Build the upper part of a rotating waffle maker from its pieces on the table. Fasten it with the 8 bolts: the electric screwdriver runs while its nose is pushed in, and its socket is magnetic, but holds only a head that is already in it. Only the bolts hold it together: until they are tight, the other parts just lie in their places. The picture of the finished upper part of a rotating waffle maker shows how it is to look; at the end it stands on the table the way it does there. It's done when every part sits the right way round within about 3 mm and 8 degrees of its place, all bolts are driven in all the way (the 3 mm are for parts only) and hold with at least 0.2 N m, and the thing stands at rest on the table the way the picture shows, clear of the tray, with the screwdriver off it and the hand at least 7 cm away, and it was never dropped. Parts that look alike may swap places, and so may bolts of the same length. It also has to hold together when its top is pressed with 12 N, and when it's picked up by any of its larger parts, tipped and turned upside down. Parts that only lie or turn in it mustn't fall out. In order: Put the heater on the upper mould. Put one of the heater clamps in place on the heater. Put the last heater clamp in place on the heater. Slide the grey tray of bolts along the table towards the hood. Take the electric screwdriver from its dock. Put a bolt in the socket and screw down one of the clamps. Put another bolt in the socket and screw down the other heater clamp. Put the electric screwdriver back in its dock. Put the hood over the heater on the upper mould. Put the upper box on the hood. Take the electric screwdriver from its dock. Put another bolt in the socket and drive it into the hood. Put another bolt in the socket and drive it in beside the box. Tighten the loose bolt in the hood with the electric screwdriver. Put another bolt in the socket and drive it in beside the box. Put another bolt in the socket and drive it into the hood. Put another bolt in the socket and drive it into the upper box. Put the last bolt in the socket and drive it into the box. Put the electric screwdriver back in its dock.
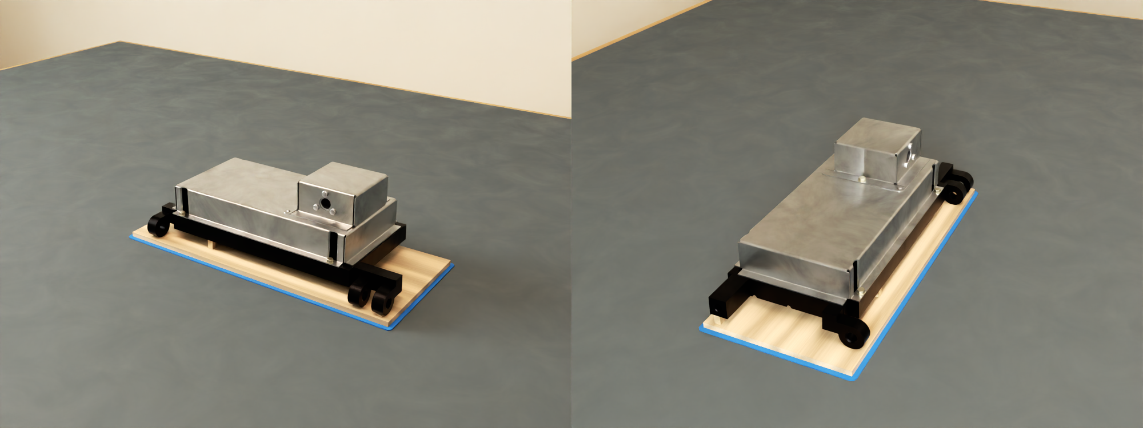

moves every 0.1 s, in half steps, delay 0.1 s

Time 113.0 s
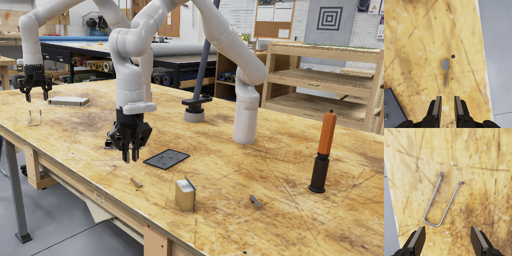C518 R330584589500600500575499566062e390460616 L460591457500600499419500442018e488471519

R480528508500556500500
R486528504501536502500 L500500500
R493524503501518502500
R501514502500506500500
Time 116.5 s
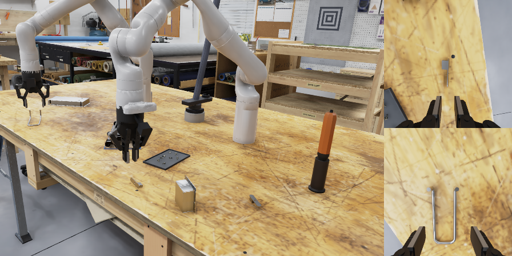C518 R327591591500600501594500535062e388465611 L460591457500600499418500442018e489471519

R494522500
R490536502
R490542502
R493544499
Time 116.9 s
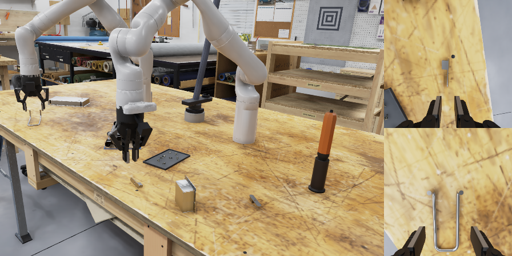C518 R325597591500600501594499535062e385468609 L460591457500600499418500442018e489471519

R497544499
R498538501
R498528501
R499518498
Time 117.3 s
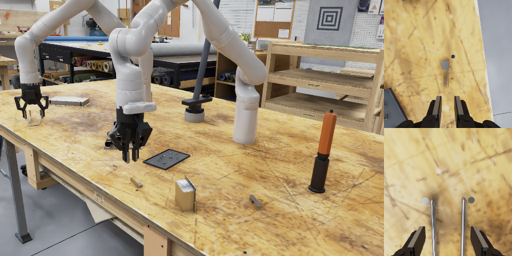C518 R324605591500600501594499535062e381473607 L460591457500600499418500442018e489471519

R501508497
hold
hold
hold
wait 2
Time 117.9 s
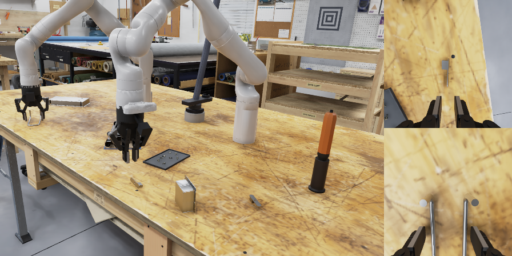C518 R324607591500600501594500535062e381474607 L460591457500600499418500442018e489471519

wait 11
R500500500500498500480
hold
hold
hold
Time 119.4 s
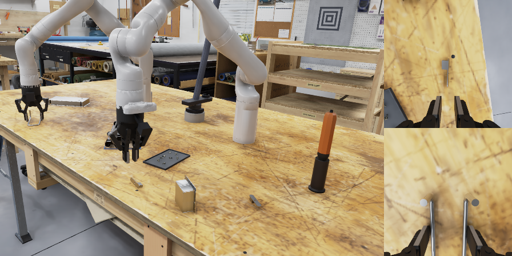C518 R325607591501600501593499536050e381474607 L460591457500600499418500442018e489471519

hold
hold
hold
R500500500500500500490
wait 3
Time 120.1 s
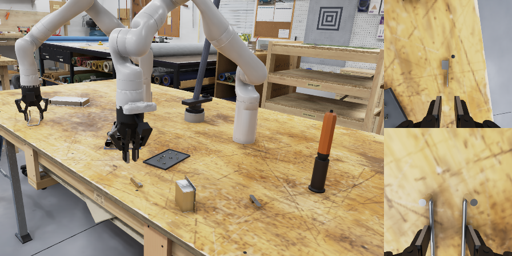C518 R324607591500600501593499536050e380474607 L460591457500600499418500442018e489471519

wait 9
R500496500
R500482500
R502460499
R513438495500490500500
R530428488500478500500
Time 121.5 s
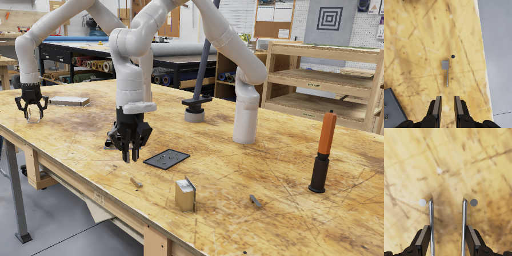C518 R325603591500600500593500536049e382472608 L460591457500600499418500442018e489471519

R552432480500460500500
R574448476500446500500
R590470471500436500500
R594482470500432500500
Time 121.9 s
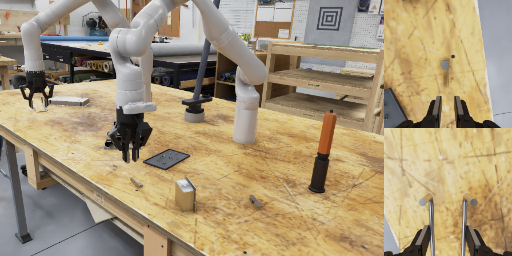C518 R337589586500600500576500565049e395459614 L460591457500600499418500442018e489471519

R595490469502430499500
R595492467500430500500
R595494469500430500500
R596496471500430500500
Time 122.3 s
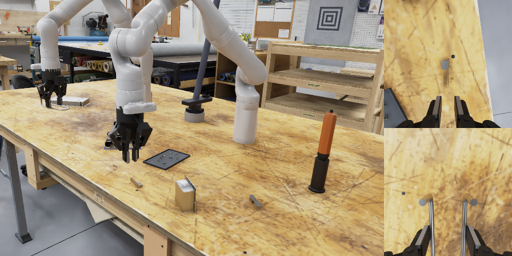C518 R355587580500600500540500592049e402454616 L460591457500600499418500442018e488471519

R598496466500430500500
R598498466500430500500
R595496467500430500500
R594496472500430500500
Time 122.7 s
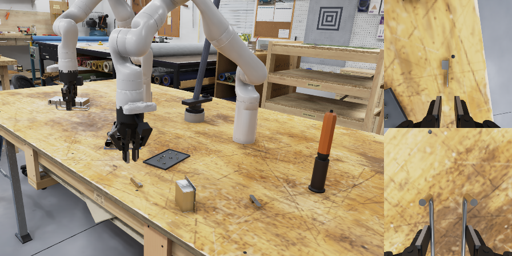C518 R376586573500600500488500599049e409450618 L460591457500600499418500442018e489471519

R595494469499430498500
R598494470499430498500
R597496468500430500500
R597496466500430500500
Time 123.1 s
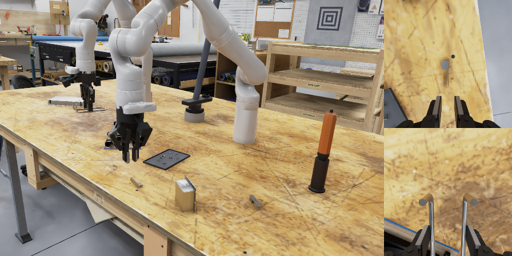C518 R400585566500600500435500576049e417448618 L460591457500600499418500442018e489471519

R597498468500430500500
R595498469499430498500
R595498469499430498500
R591498469500432500500
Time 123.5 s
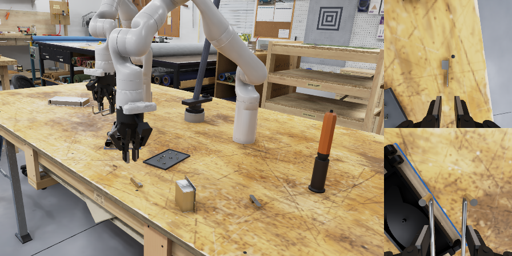C518 R421585559500600500405500532049e421449615 L460591457500600499418500442018e488471519

R584500472500438500500
R568506476500450500500
R540516488500470500500
R518522497
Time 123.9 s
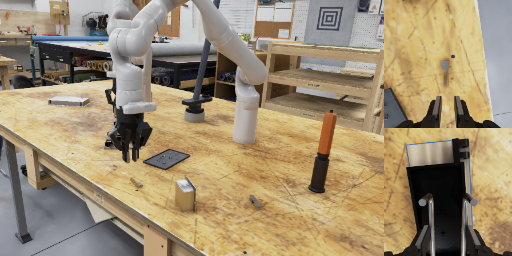C518 R437585554499600500400499491049e425452610 L460591457500600499418500442018e488471519

R504514498499498498500
hold
hold
hold
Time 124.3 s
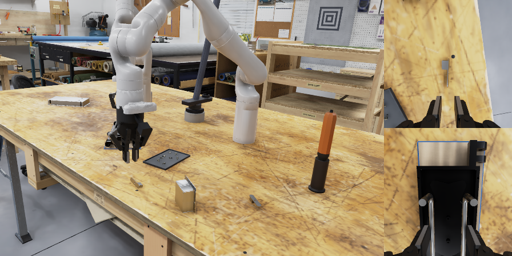C518 R438588554500600500401500488049e424453608 L460591457500600499418500442018e489471519

hold
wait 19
R500508500
R500520500
R501528502
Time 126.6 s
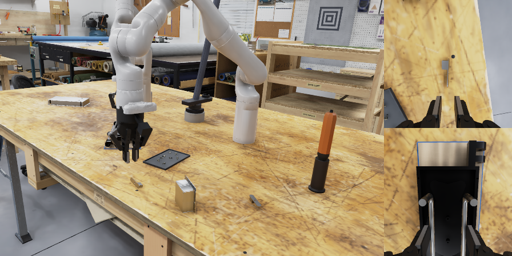C518 R438588554500600500401500489049e424453608 L460591457500600499418500442018e489471519

R502528499
R502528499
R503526501
R500520500
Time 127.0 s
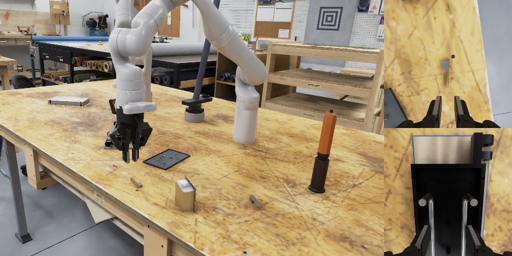C518 R438595554500600500401500489049e424456604 L460591457500600499418500442018e489471519

R500518500
R500512500500502500500
R500506500
R500504500
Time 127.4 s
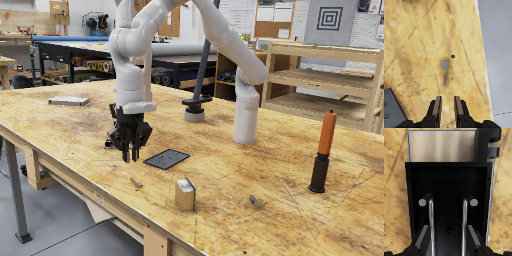C518 R438599554500600500401500489049e425458602 L460591457500600499418500442018e489471519

R500504500
R500504500
hold
hold
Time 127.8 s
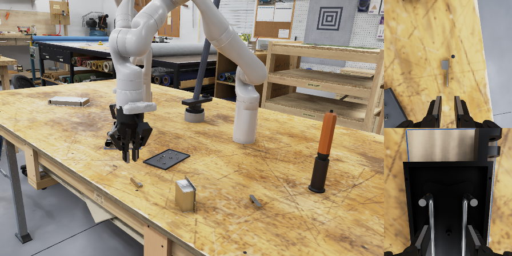C518 R438599554500600500401500490049e425458602 L460591457500600499418500442018e489471519

hold
hold
R500502500500500500514
R500502500500500500513
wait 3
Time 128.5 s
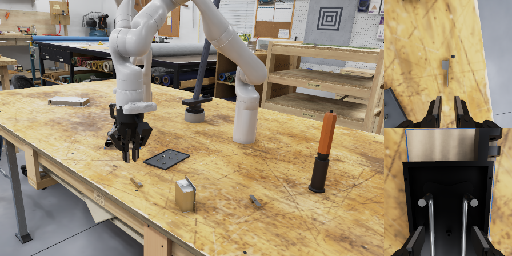C518 R438599554500600500401500490063e425458601 L460591457500600499418500442018e489471519

hold
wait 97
L500512500
L500528500500504500500
L500542500
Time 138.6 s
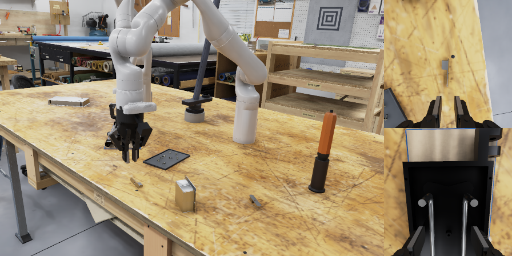C518 R438599554500600500401500489063e425458601 L459591457500600499418499442018e488471519

L500546500500504500500
L498544501500504500500
L500542500
L498532501
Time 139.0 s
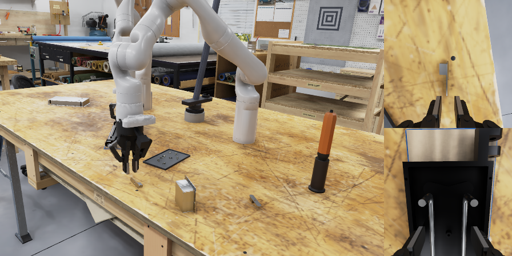C518 R438599554500600500401500489063e425458601 L459601457501600500417500445018e486476516

L500524500
L501514502
hold
hold
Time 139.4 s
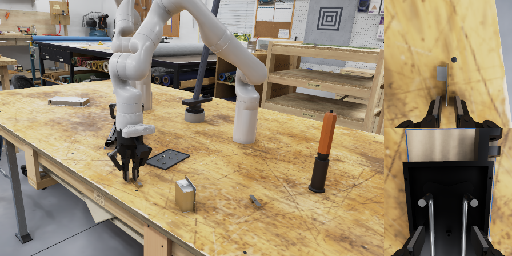C518 R438599554500600500401500489063e425458601 L459606458501600500416500445018e484478514

hold
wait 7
L500500500500500500482
hold
hold
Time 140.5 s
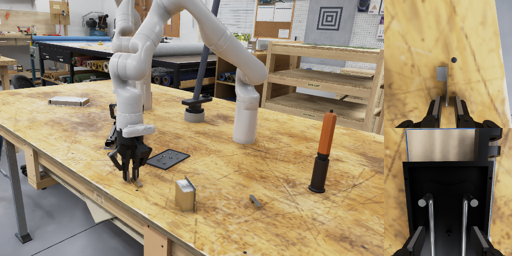C518 R438599554500600500401500489063e425458601 L459606457500600499416500445006e485478515

L500500500
hold
hold
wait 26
R500492500 L500492500
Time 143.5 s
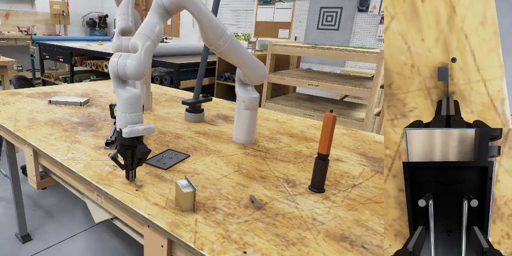C518 R438599554500600500401500489063e425458601 L459606457500600499416500445000e484478515

R500476500 L500476500
R501454497499504498496 L497452503
R501434497499514498500 L495432513501498502500
R500426500500532494486 L490420528507492501500
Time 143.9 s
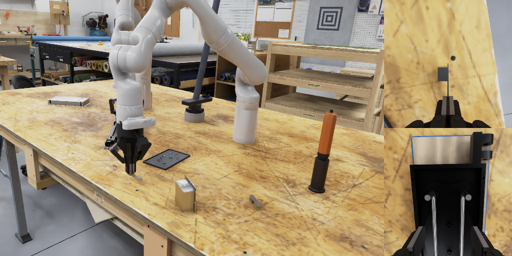C518 R438593554500600500400500492063e425456605 L459599458500600499417500445000e486475516

R499426498500552489500 L486418545516484502500
R497434499501568487490 L482426562528472504500
R501438497500572485500 L478434576539462505500
R499440498502572484492 L474444584547454504500
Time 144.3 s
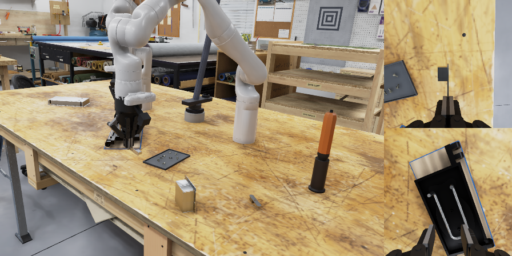C518 R438577554507600498405508532038e425449615 L456583469496599512426505433000e491467520

R498440496504572483500 L472458589554452499500
R499442498508570482500 L473472591559450495500
R500444500510568483500 L473482591560452493500
R499442498508564484500 L472484589560454488500
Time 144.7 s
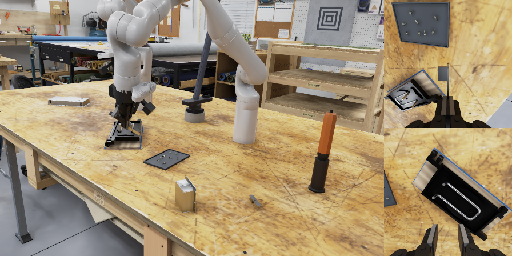C518 R438565553517598494436516575029e425444624 L450574488487588545454534418000e494468515

R502438499509558485500 L472490594563456485500e484544461
R499444498508544488500 L473490591565460479500
R501456497504520494500 L473490591566462477500
R499474498 L471490592567468472500
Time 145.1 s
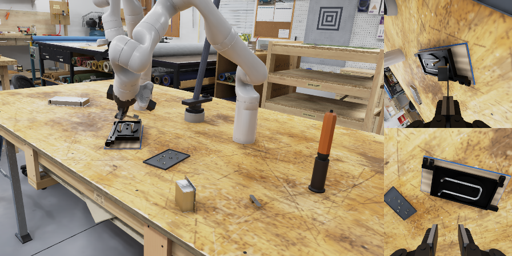C518 R438552553524597492470515594029e427441630 L444572507478564573485572432000e491475508

L471492592566472471500
L471492592565476469500e487556462
L471490592563480469500e497552456
R500500500 L473490591552488474500e498540468
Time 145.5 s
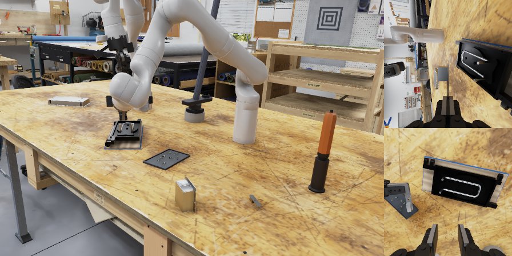C518 R438550553524597492470515594029e427441631 L437569529472527592516596477000e487488500

L473492587531494485500
L478494572513496495500
L485496552
L492498527
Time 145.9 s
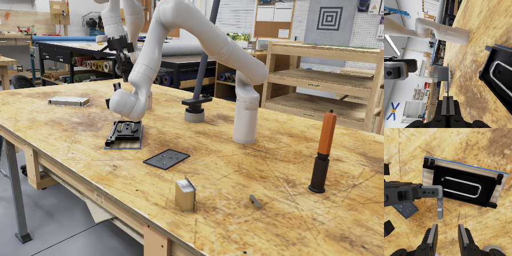C518 R438550553524597492470515594029e427441631 L433567544471515594523597491000e485490500

L496500510
hold
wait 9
R502504499
R506514498
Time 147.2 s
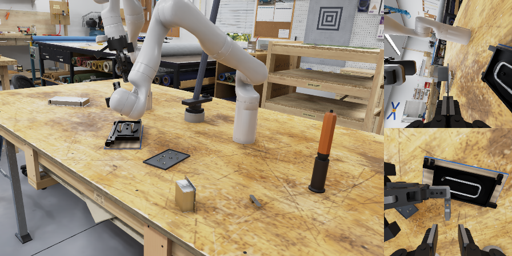C518 R438550553524597492470515594029e427441631 L432567546471516594523597491000e485489502

R508524499
R510530498
R510530498
R508530499
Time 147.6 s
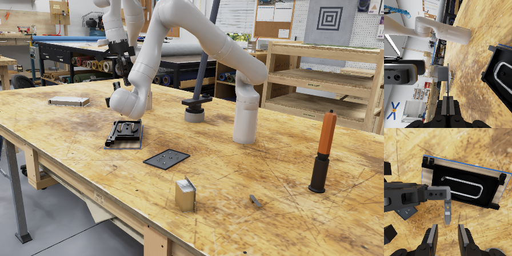C518 R439555552524597492470515594029e427442628 L432567546471516594523597491000e485489502

R506526498
R504522498
R504514498
hold
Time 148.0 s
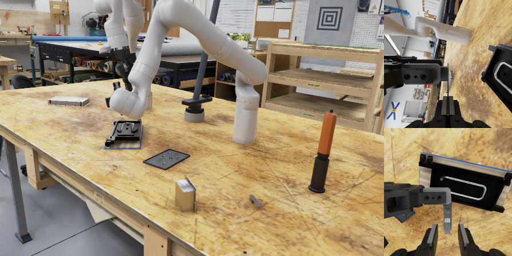C518 R441560552524597492470515594029e427443626 L432567546471516594523597491000e485489502

hold
R500500500500500500472
hold
hold
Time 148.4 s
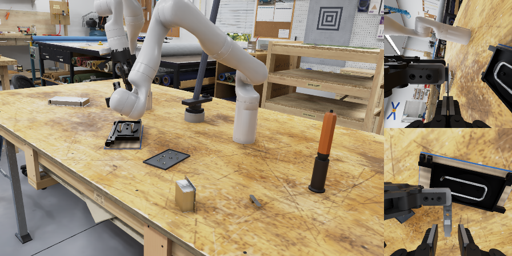C518 R441561552524597492470515594028e427443626 L432567546471516594523597491000e485489502

hold
L500500500
hold
hold
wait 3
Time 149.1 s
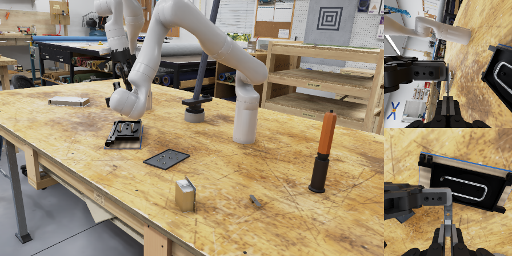C518 R441561552524597492470515594007e427443626 L432567546471516594523597491000e485489502

L500500500500500500514
L500500500500500500512
hold
hold
hold
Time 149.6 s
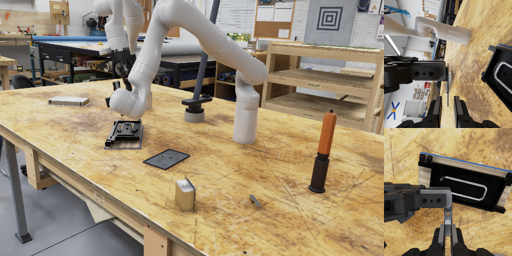C518 R441561552524597492470515594007e427443626 L432567546471516594523597491018e485489502

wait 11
L503500497
L507498480
L512494460
L518494445
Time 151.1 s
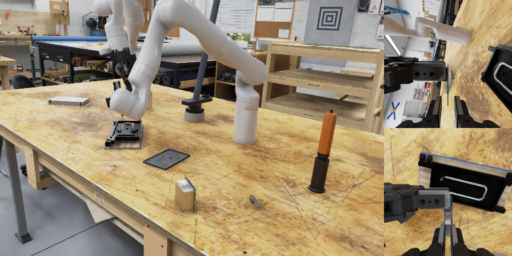C518 R441561552524597492470515594007e427443626 L433567543471516594523597491018e486489500

L527494439
L545500436e542508446
R501502502501500502500 L563508439499500498500
R499516509502504506500 L576512438496500491500
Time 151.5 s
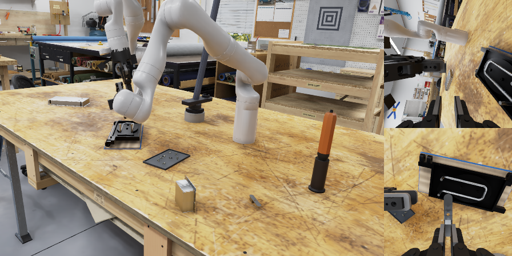C518 R441561552524597492470515594007e427443626 L439566532471516594523597491018e491490494

R500534520506508508500 L579512439491498484505
R501554534507512512500 L582512436486496478500
R502568542508516518500 L582512438484496472503
R503576549509518522500 L584510437481494469500
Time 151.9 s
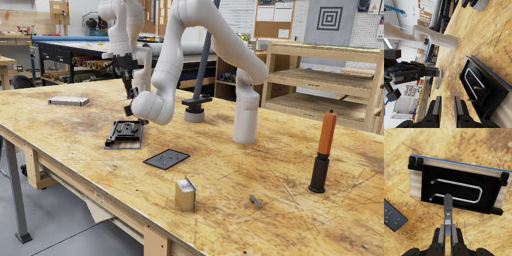C518 R441568556518598495474510596007e429443624 L456569519470524592534593486022e500487488

R503576549509518522500 L584512437481492469500
R502568540506514519500 L584514437481492469500
R501556530504510514500 L582516436480490467500
R500540515501506508500 L582512436478488468500
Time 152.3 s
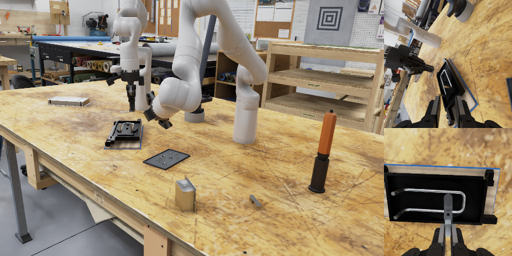C518 R441583565504600499486501599007e438445619 L474572506473542586554581478021e506480488

R501528508502504504500 L582512436479488470503
R501514502 L583514435477486471500
L585516434477486471504
L585514434478484472500
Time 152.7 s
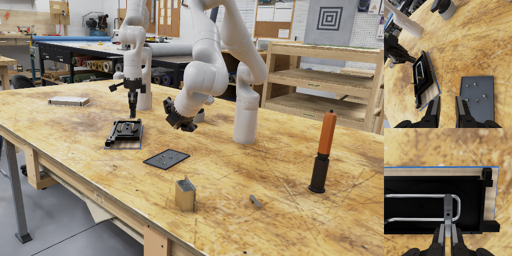C518 R441590567500600500489500599007e441448616 L491575492476560576573563473021e511474490

L583514435478482472505
L582512436476482473500
L580514437477482475507
L582514436477480475500
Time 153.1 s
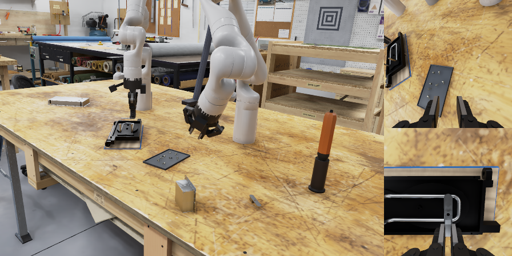C518 R441590567500600500489500599007e441448616 L509577478480576562587543475026e515470491

L583514435475478476500
L583512435476478478500
L583512433476478479500
L581514434474478480500
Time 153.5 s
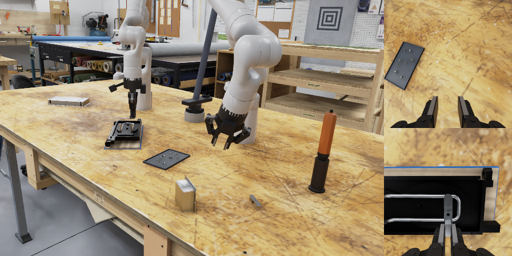C518 R441590567500600500489500599007e441448616 L527580465486588546596524484028e518468492

L579514435474476480500
L581514434473476483500
L583514433474476485500
L585512434472474485500
